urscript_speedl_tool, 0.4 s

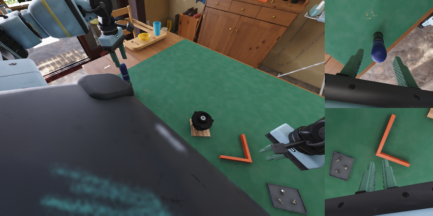R 367 423 100, -1 100 0, -44 -1 90, 14. L -197 321 503, 7 100 -2, -23 0 -97, 60. Head 45 55. Camera 571, 0 82 57, 100 0 0

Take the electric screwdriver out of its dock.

speedl(in_tool([-0.065, -0.197, 0.064, 0.01, 0.00, -0.41]), a=5) # right
rq_move(221) # right
speedl(in_tool([-0.009, -0.003, -0.001, 0.01, 0.01, 0.03]), a=5) # left
rq_move(116) # left
set_head([0.00, 0.00])
